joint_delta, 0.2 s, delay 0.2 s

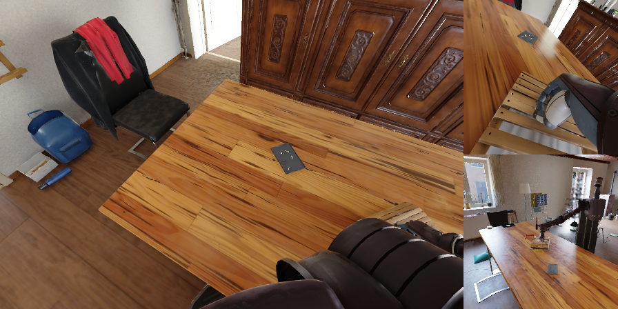R joints -38 33 66 54 91 -71 -73, 60 -575 69, 5 20 -98, 97 -24 0, 0, tips 15 34 90, 16 45 91, 6 37 57, -9 35 50, -18 34 46. Torso joints 781. Base. Head -24 53. Camera 116 -34 734, 55 -24 -80, -41 -91 0

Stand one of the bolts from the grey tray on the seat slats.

R466492499556514507537501t500501499i500499499m500500500r500500499l500500500 B500500500
